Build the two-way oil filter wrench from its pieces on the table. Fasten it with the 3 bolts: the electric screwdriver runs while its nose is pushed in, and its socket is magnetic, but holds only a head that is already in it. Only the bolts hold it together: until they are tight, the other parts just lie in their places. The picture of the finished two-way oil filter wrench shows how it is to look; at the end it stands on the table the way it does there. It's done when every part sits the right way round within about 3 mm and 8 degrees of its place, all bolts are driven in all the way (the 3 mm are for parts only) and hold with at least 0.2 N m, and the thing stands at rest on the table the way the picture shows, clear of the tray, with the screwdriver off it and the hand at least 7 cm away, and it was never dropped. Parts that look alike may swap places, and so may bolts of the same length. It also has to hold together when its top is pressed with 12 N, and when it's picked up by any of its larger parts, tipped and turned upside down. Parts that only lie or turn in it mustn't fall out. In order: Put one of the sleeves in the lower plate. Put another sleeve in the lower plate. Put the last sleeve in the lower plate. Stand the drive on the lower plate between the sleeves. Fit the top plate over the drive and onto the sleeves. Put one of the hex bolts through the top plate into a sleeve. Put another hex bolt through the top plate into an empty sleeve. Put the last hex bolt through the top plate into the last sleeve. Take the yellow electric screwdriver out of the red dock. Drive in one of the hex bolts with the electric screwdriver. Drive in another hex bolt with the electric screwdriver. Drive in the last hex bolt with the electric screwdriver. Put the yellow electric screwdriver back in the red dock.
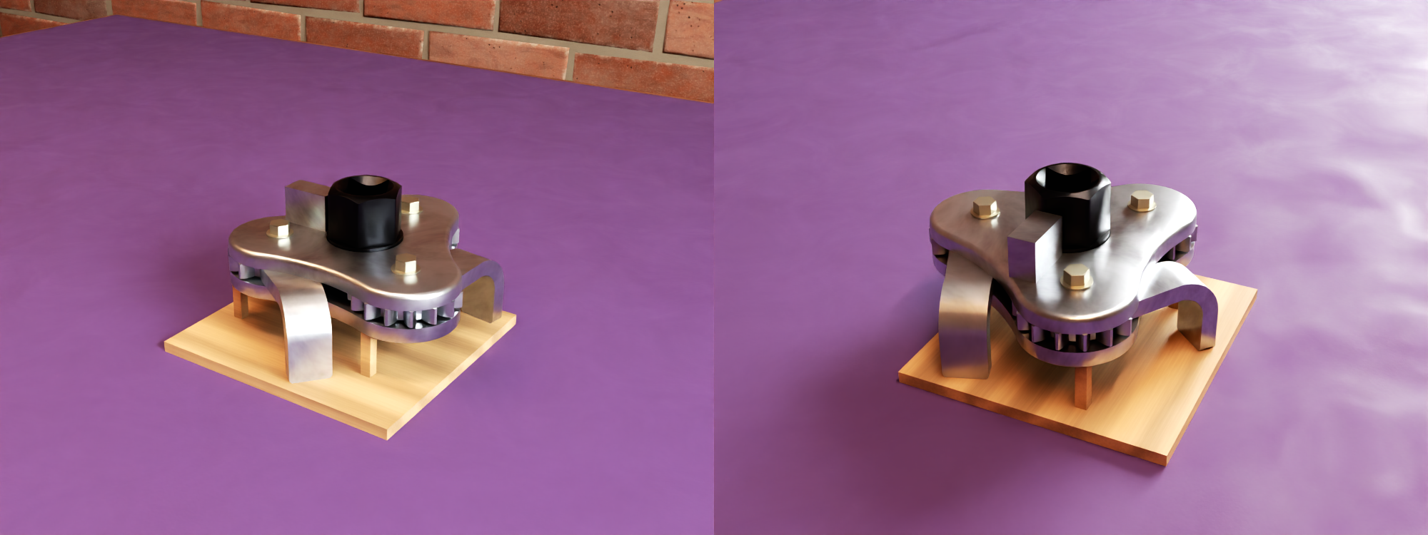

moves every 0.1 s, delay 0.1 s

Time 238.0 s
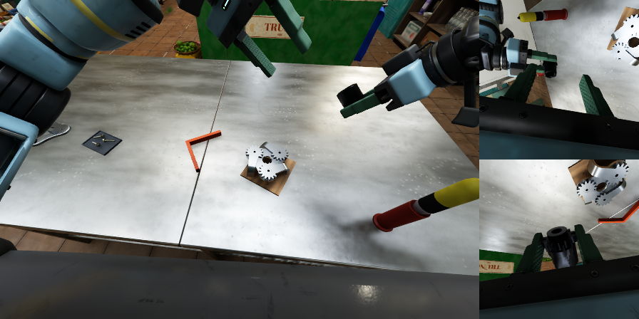C555 R559556325467584544427507432046e633544260 L521532322573565478449573546064e422533301

R475486496514489498500
R474487495514489498500
R473487495514490498500
R471486494514491497500
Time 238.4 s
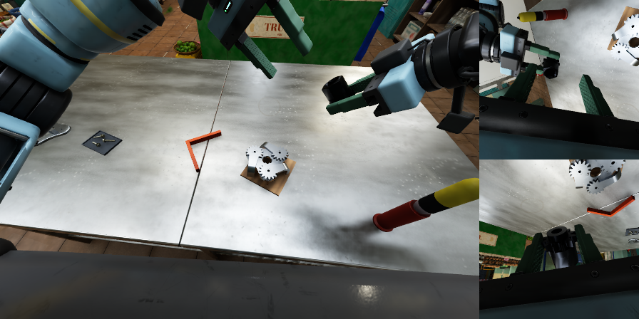C555 R549551324462576554438522425046e631544262 L521532322573565478449573546064e422533301

R468486493511493498500e488494517
R467486492507495499500
R472489492504497499500
R479491494
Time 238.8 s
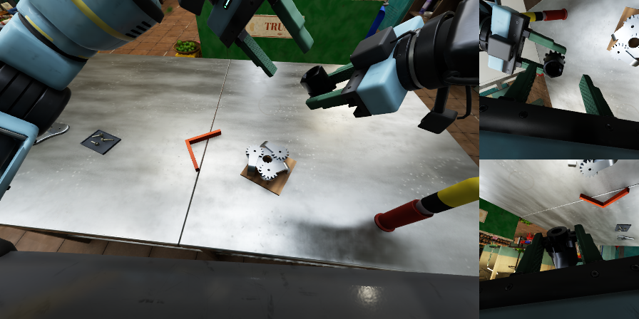C555 R534544320459568561446535424046e624540271 L521531321573565478449573546064e422533300

R490497497
hold
hold
R500499500
